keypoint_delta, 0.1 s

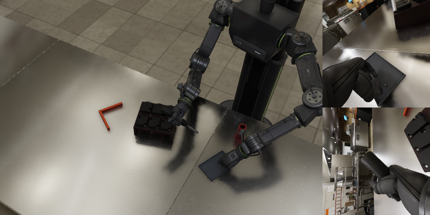R 53 1096 842, 0 -30 -95, -75 63 -20, 0, tips 29 53 86, 16 30 59, 5 29 59, -8 26 55, -18 25 53. L 294 1304 776, 2 97 25, 93 -11 36, 3, tips 14 -28 90, 15 -51 92, 5 -36 62, -9 -34 55, -18 -33 50. Base. Camera 1326, 0 76 65, 100 0 0

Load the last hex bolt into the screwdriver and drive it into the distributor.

R500499500500501500500501500t499502499i501507488m500509491r498512489l500510485 L497501503501504488507501499t500500500i500500500m500500500l500500500 B500500500
